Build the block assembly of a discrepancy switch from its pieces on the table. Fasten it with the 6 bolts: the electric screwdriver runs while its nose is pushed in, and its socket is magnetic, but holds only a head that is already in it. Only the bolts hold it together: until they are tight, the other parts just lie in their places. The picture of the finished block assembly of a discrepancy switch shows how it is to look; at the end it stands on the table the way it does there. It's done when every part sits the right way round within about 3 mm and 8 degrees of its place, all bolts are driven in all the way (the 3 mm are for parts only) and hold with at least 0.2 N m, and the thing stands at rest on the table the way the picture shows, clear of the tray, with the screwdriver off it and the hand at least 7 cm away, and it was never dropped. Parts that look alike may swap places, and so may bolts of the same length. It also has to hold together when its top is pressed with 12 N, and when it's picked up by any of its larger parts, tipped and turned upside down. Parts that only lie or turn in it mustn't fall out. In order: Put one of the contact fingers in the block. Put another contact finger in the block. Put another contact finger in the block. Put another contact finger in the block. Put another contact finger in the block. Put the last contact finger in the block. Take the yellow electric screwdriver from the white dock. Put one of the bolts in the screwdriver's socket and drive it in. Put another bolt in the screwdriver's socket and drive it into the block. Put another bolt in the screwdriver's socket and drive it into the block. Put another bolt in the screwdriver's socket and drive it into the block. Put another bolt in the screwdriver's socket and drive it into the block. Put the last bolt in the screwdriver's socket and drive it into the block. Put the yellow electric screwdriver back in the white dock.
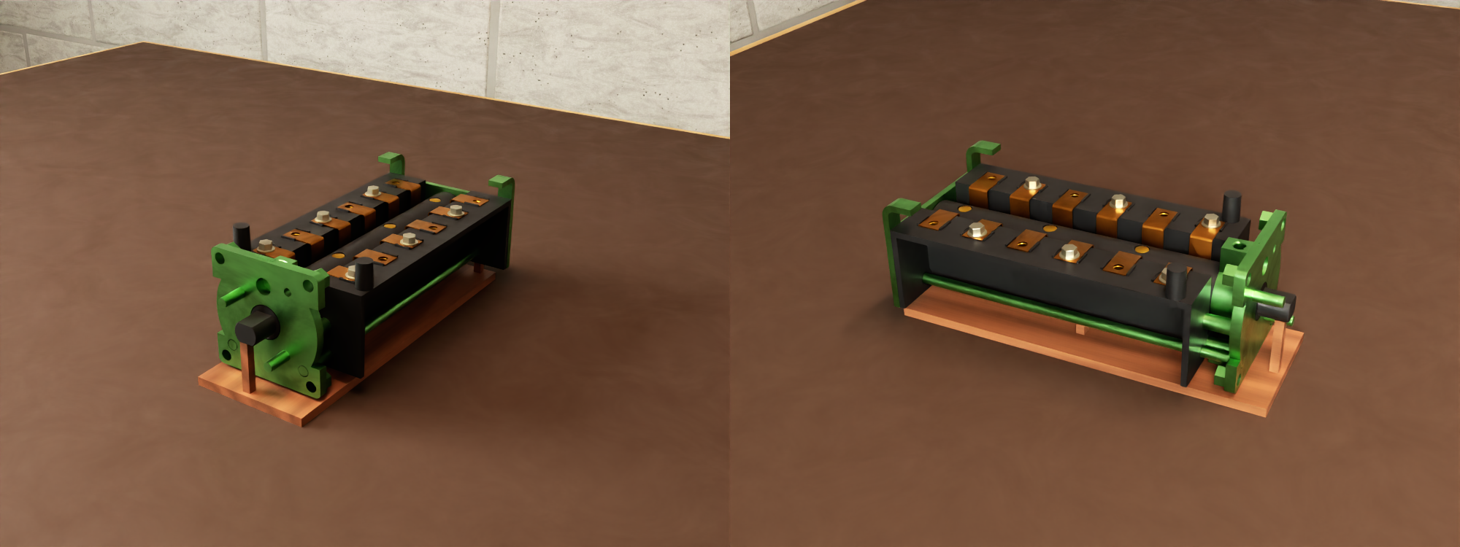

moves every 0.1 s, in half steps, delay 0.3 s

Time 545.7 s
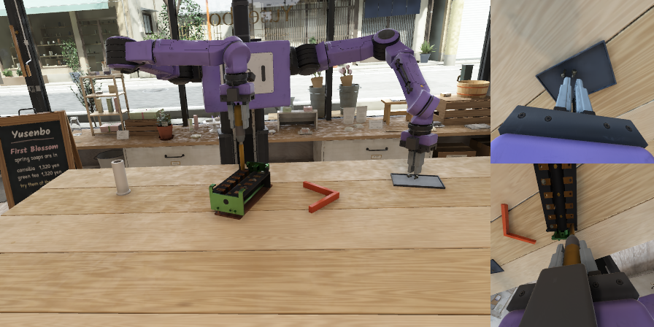C520 R493565505502600501405502530030e410507515 L634612509499600499561500421010e629514581

hold
R500508500
hold
R500510500
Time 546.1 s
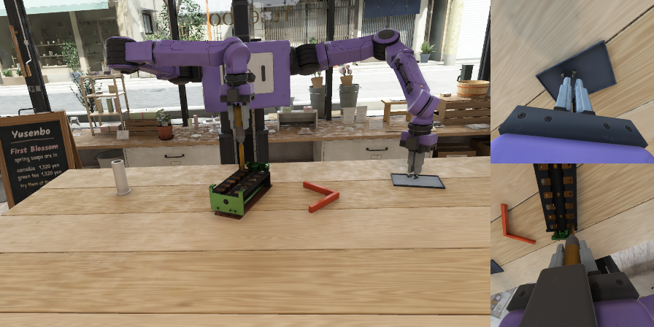C520 R493565505502600501405502530030e410507515 L634612509499600499561500421010e629514581

hold
hold
hold
hold
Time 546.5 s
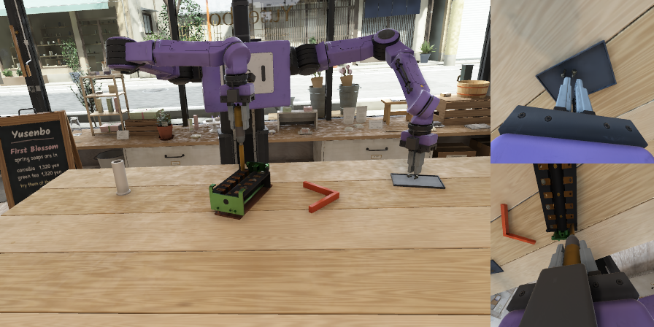C520 R493566505502600501405502530030e410507515 L634612509499600499561500421010e629514581

hold
hold
hold
hold
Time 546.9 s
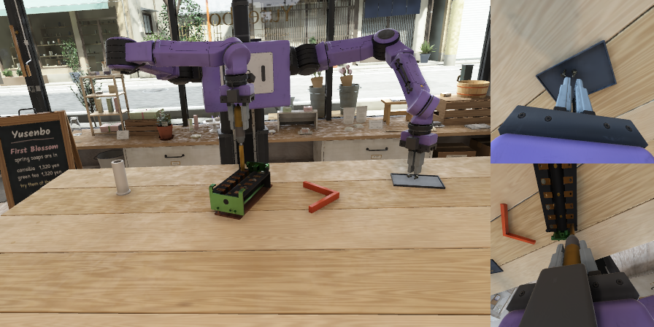C520 R493566505503600501405502530030e410507515 L634612509499600499561500421010e629514581

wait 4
R500506500
R500502500
R500496500
R500492500
R500492500
R500490500
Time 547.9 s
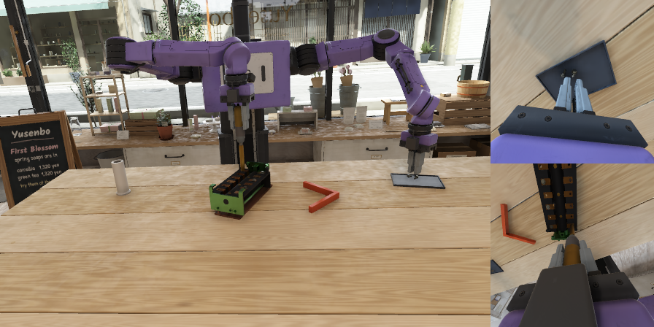C520 R493565505502600501405502530030e410507515 L634612509499600499561500421010e629514581

R500488500
R501484502
R501484502
R500476500
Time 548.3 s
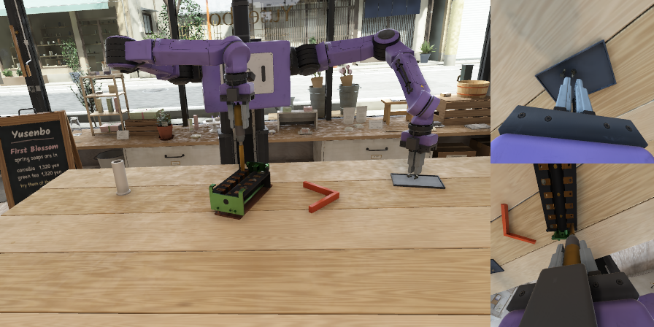C520 R493564505503600501405502530030e410506515 L634612509499600499561500421010e629514581

R499468498e498488504 L500502500
R498456501
R500452503
R500452503
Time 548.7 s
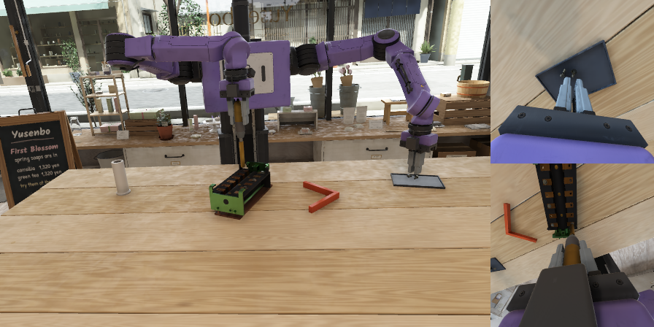C520 R493562505503600501405502530030e410505516 L634612509499600499561500421010e629514581

R501460502
R500468500
R499478498e501494502
R500486500
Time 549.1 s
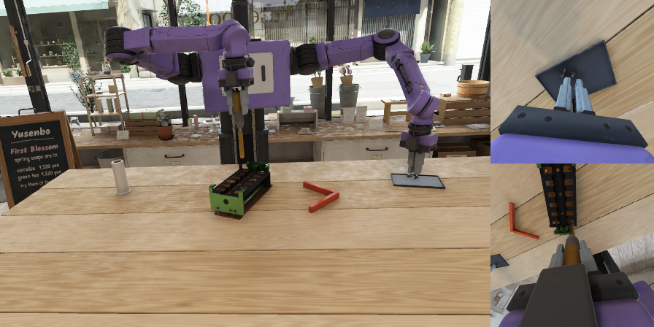C520 R493553505503600501405503530030e410501517 L634612509499600499561500421010e629514581

hold
hold
hold
hold
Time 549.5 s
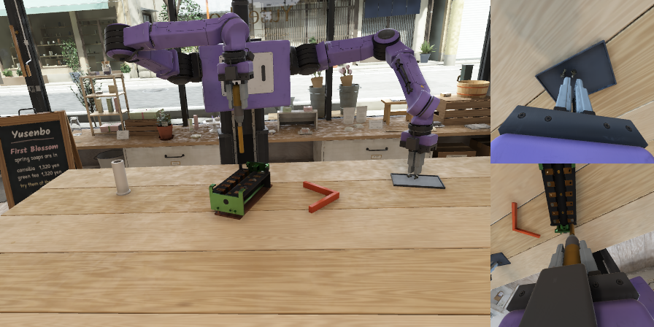C520 R493550505503600501405502530030e410499518 L634612509499600499561500421010e629514581

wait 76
L500502500
L500506500
L500510500
L500512500
L500514500
L498514501
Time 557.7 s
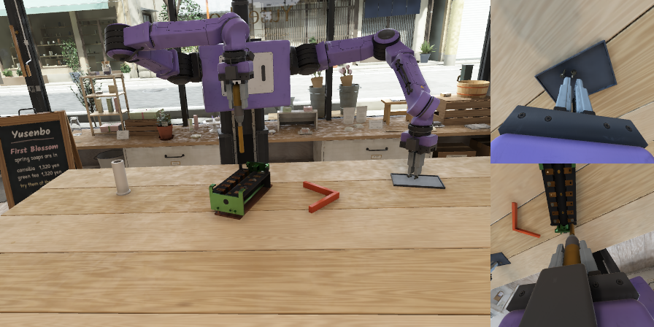C520 R493550505503600501405502530030e410499518 L634613509498600499561500421010e629514581

L500514503
L501514502
L501514502
L500512500
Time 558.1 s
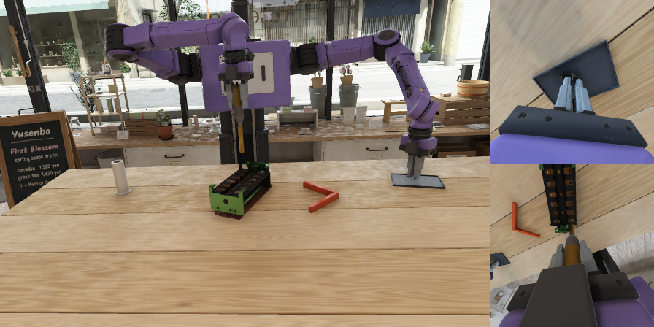C520 R493550505503600501405502530030e410499518 L634615509498600499561500421010e629515579

L500510500
L500506500
L500504500
hold
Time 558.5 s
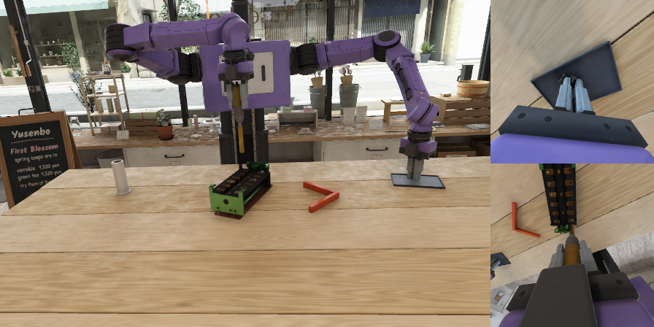C520 R493550505503600501405502530030e410499518 L634618509498600499561500421010e628515578

hold
L500502500500498500497
hold
hold
L498500501500500500497
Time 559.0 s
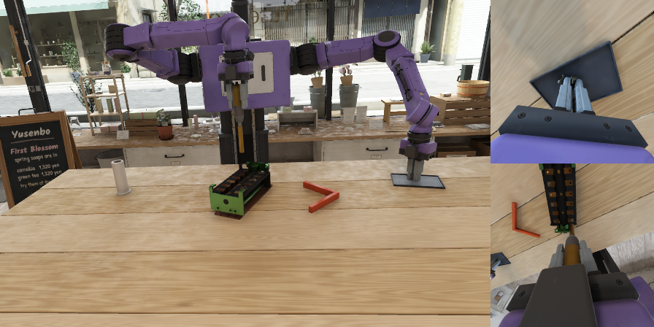C520 R493550505503600501405502530030e410499518 L634618509499600499561500421010e628515578

hold
hold
L500500500500500500506
hold
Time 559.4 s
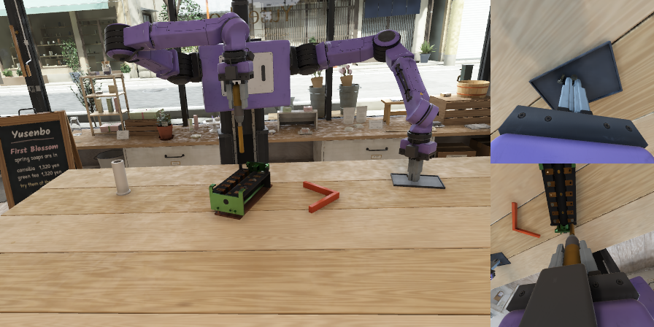C520 R493550505503600501405502530030e410499518 L634618509499600499562500421004e628515578

hold
hold
hold
hold
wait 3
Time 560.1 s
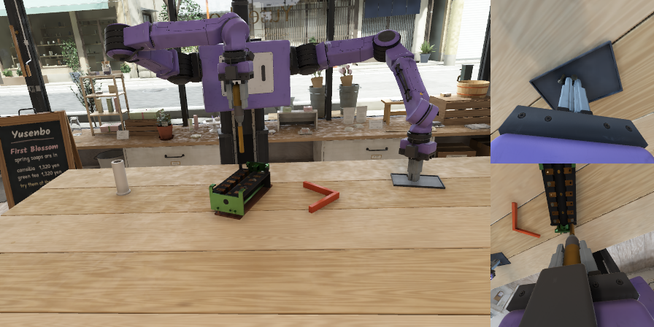C520 R493550505503600501405502530030e410499518 L634618509499600499562500421004e628515578

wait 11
L498500501500500500490
R500496500 L497484500
R500490500 L493462500500496503500
R500484497499500498500 L467442492501480509500
R503478498499498496500 L432434485503458518500
R507474493497496492500 L399438476508440524500
R511472485495496489500 L387448473511432529500e487474475
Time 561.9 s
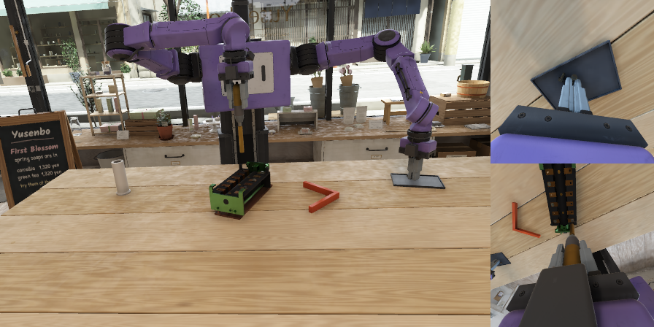C520 R493549505503600501405502530030e410498518 L634616508499600499562500422004e629515579

R515474477491494484500 L379460472517430530500
R520476473490492480500 L379466472519430530500
R526482471489490478500 L377470470521430529500e477478455
R525486470488490477500e488530494 L377472470524430530500
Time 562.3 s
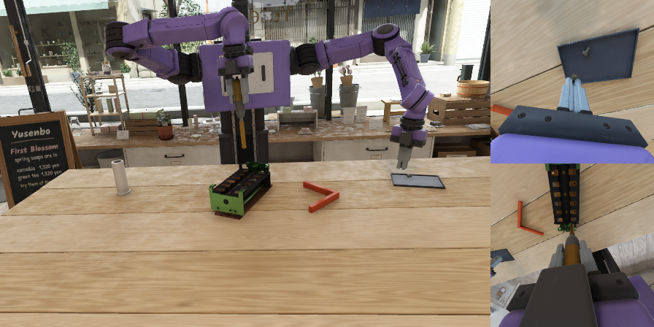C520 R494545504507600499404506528030e409497518 L619605505487599500582511444004e627509578

R526490471489490478500 L376476471527432530500
R523494474489492478500 L379478472531432529500
R522498476490492483500 L379480472533434528500
R519500479489494485500 L380480470535436529500
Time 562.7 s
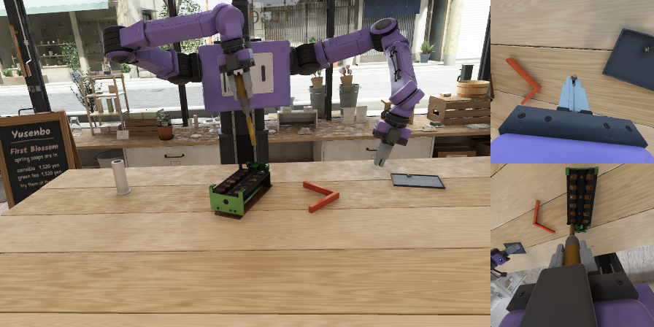C520 R498542499519598494405520522030e408501518 L598600500469595502594531485004e623505570

R516500481491494487500 L379482472539438526500e469504451
R514502482491494487500 L380482470541438527500
R514504485493494487500 L380484470546440526500
R513506488495496489500 L380484470547442528500
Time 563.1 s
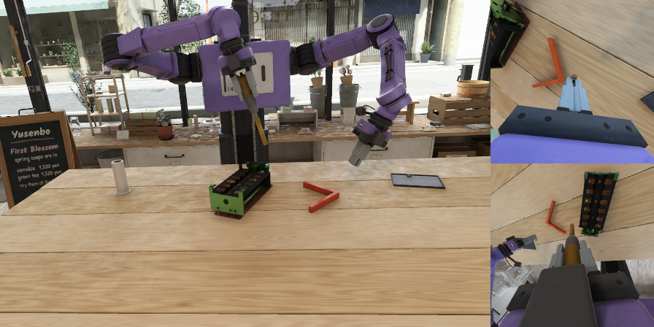C520 R502541494531595489407532516030e406505517 L576596495452588504584544530004e618503561

R512506489497498492500e499520496 L380484470549446527500
R509506491496498495500 L381484472550448525500
R508506494498498497500 L391486475549452524500
R506506495498498497500 L405488477547460521500
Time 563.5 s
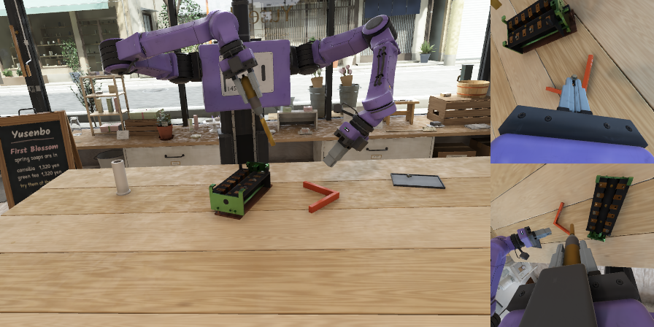C520 R505542491538591486409540511030e405509517 L555593490437578507559542569004e611504552

R506506495498500497500 L424490480537468518500
R505506496 L442492485529476513500
R503506498499500498500 L459496490520484510500
R504504499 L471496494515490507500
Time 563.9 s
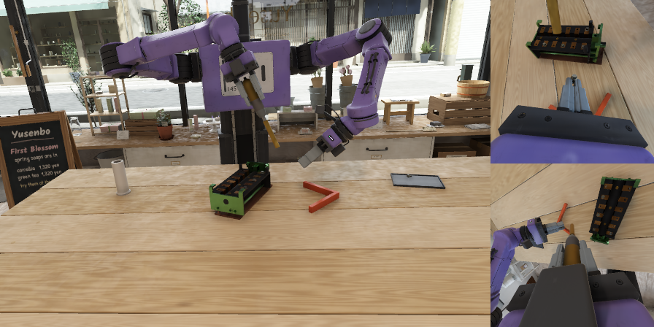C520 R506544490540590485410542510030e405511516 L538590486426567508534526590004e604507544

R503502500 L483500497508494504500
L492500499
L497500500
hold
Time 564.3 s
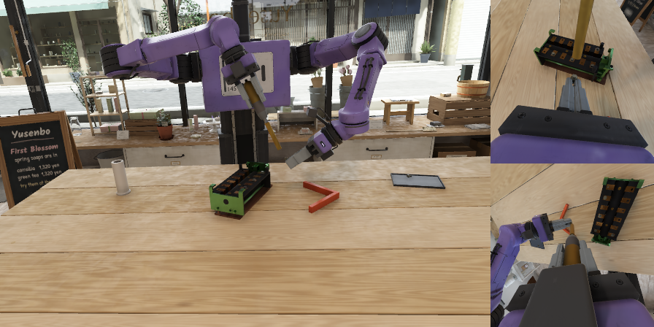C520 R507545489541590485410543509030e405512516 L527589483420559509519511598004e600509540

hold
hold
hold
hold
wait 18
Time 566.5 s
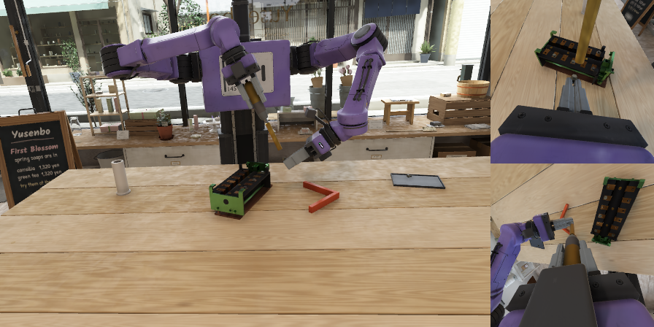C520 R507545489541590485410543509030e406512516 L526589483419558508517510598004e600510540

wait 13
R500502500
R503510498
R506518495
R509520496
R508518497
R506512498499500498500
R504508499
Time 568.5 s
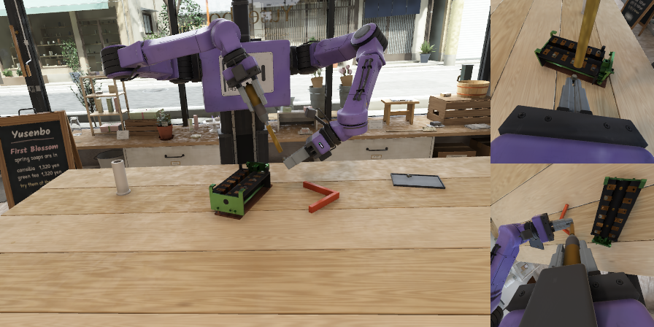C520 R508547488541590485410543509030e406513515 L526589483419558508517510598004e600510540

R503506500
R503504500
hold
hold
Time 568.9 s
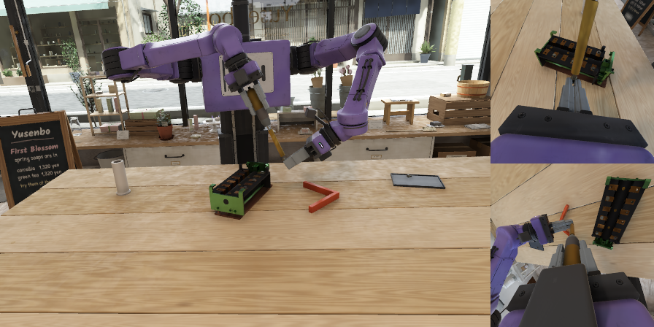C520 R509550488542590484410543509030e407514515 L526589483419558508517510598004e600510540

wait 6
R500500500
R500502500e502508499
R500504500
R500504500
R502502499
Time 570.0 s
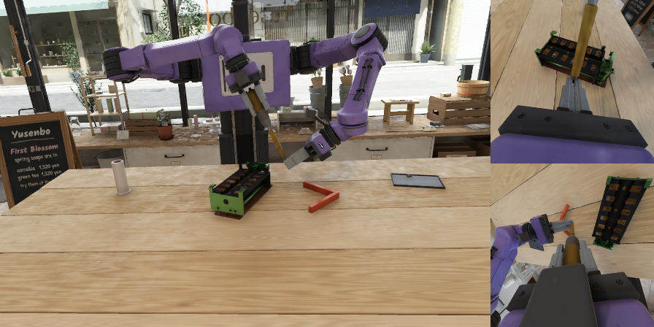C520 R510551488542589484410543509030e407514515 L526589483419558508517510598004e600510540

R503504500
R503504500
R503506500 L498496501
R502506499
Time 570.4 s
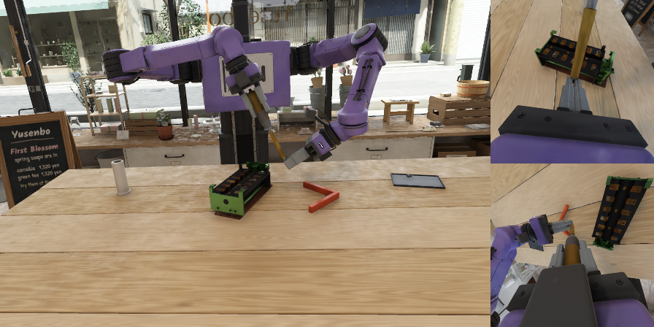C520 R510551488542589484410543509030e407515514 L526589483419558508517510598004e600510540

R502506499
R502506499
hold
L498496501501500502500
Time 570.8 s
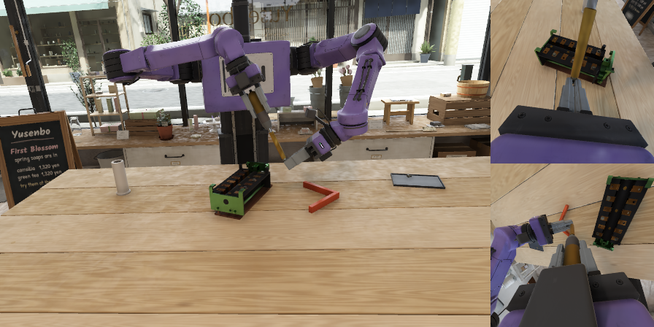C520 R510552487542589484410543509030e407515514 L526589483420559508517510598004e600510540

R503506498
L498496501
R502504499
hold
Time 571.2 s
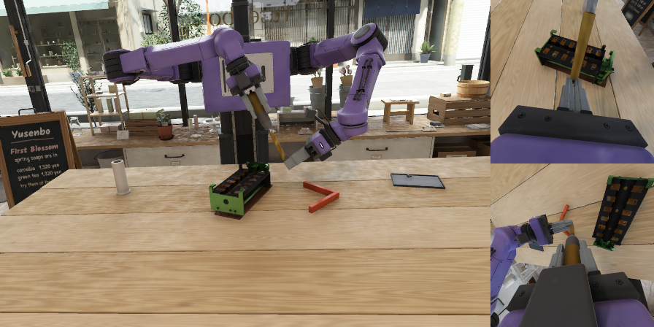C520 R510552487542589484410544509030e407516514 L526589483419559508517509598004e600510540

R503504500
hold
R502506499
R502506499
hold
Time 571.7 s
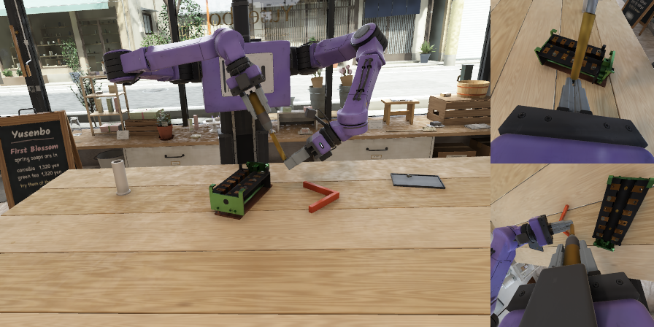C520 R510553487542590484410543509030e408516514 L526589483420559508517509598004e600510540

hold
hold
hold
R502506499
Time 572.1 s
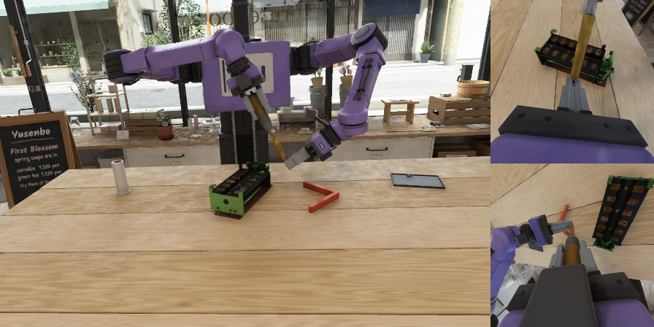C520 R510553487542590484410543509030e408516514 L526589483420559508517509598004e600510540

hold
hold
R500502500
R498500501
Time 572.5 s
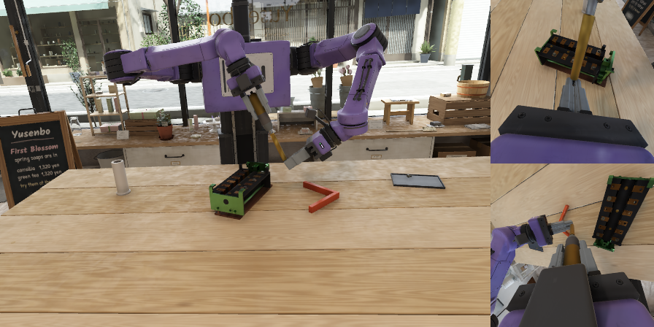C520 R511553487542590484410543509030e408516514 L526589483420559508517509598003e600510540

R498498501
hold
hold
R501500502
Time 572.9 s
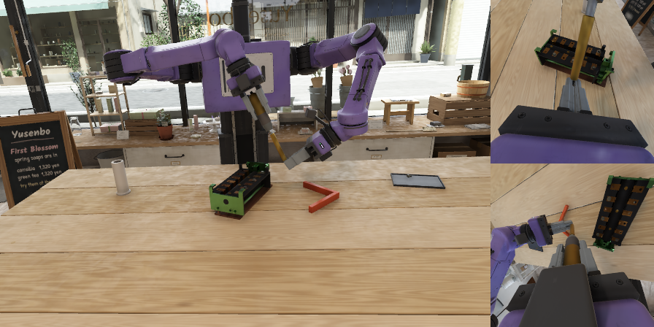C520 R510553487542590484410543509030e408516514 L526589483420559508517509598003e600510540

hold
hold
hold
hold
hold
hold
L498498501
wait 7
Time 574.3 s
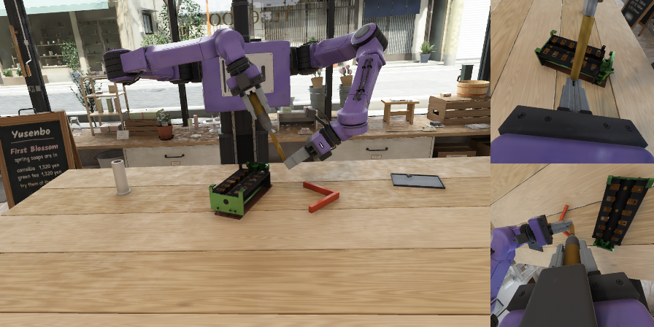C520 R510553487541590484410543509030e408515514 L526589483419558508517509598003e600510540

hold
hold
hold
hold
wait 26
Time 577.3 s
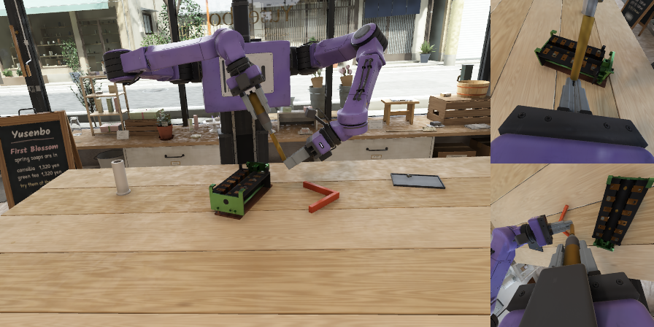C520 R510553487541590484410543509030e408515514 L526589483419558508517509598003e600510540

hold
hold
hold
hold
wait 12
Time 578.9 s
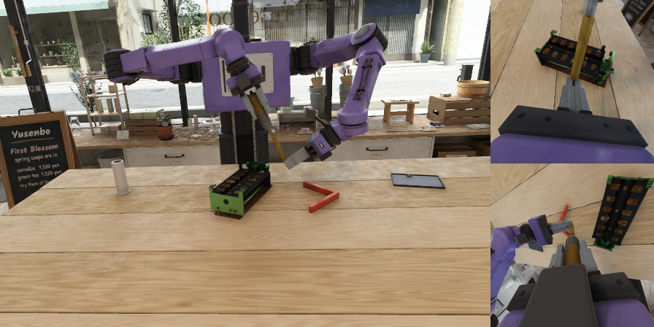C520 R510553487541590484410543509030e408515514 L526589483419558508517509598003e600510540

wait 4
L498498501500500500514
L498498501500500500508
hold
hold
R500498500 L504498499
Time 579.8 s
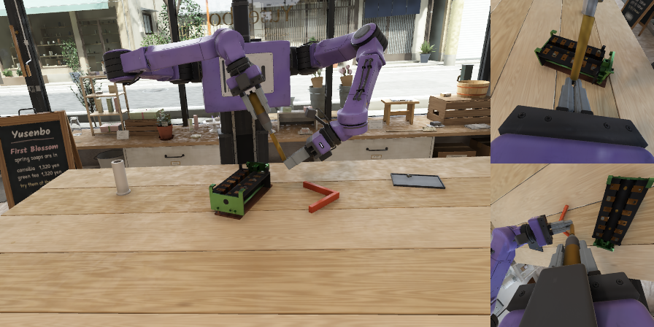C520 R510553487542590484410543509030e408515514 L526589483419558508517509598015e600510540

R498494501 L519486499
R494488502 L544478500500500497497
R489480505 L579478510505496487500
R482474506 L612488523509494474500
R481464508502500506500e494484505 L626500535513490463500
